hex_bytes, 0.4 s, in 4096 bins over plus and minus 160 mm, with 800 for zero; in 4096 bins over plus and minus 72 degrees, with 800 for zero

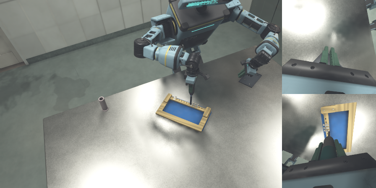R 182 1006 895, 1 100 -1, -40 -1 -91, 36. L 543 1133 1091, -39 89 22, 19 -15 97, 8. Base. Camera 1197, -9 75 66, 99 12 0

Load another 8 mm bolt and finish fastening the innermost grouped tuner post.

800800800800800800FFE6528DF84C7A7756AEEEB8800800800
